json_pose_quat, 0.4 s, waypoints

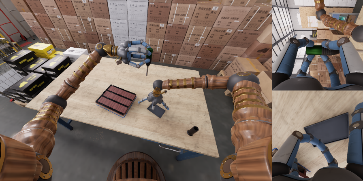R 591 -158 36, 0 0 -100, -97 25 0, 0, tips 0 -8 162, 134 0 167, 0 8 162, -134 0 167. L 638 -70 528, -18 -98 -1, -71 14 -70, 39, tips 0 31 176, 30 2 177, -1 -28 176, -28 -2 176. Base. Head 0 50. Camera 115 1 834, 64 0 -77, 0 -100 0
{"right": {"position": [0.591, -0.158, 0.036], "rotation": [0.000, -0.613, 0.790, 0.001], "gripper": 0.000, "thumb": [0.000, -0.008, 0.162], "index": [0.134, 0.000, 0.167], "middle": [0.000, 0.008, 0.162], "ring": [-0.134, 0.000, 0.167]}, "left": {"position": [0.638, -0.070, 0.528], "rotation": [0.332, 0.217, -0.677, 0.620], "gripper": 0.039, "thumb": [0.000, 0.031, 0.176], "index": [0.030, 0.002, 0.177], "middle": [-0.001, -0.028, 0.176], "ring": [-0.028, -0.002, 0.176]}, "base": [0.000, 0.000, 0.000], "head": [0.001, 0.874]}

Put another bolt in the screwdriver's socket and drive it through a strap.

{"right": {"position": [0.593, -0.159, 0.078], "rotation": [0.045, -0.526, 0.848, 0.038], "thumb": [0.000, -0.007, 0.161], "index": [0.139, 0.000, 0.163], "middle": [0.001, 0.007, 0.162]}, "left": {"position": [0.641, -0.123, 0.529], "rotation": [0.336, 0.220, -0.676, 0.618], "gripper": 0.024, "thumb": [-0.003, 0.010, 0.164], "index": [-0.001, -0.018, 0.156], "middle": [0.017, 0.004, 0.156], "ring": [0.002, 0.017, 0.157]}, "head": [-0.002, 0.875]}
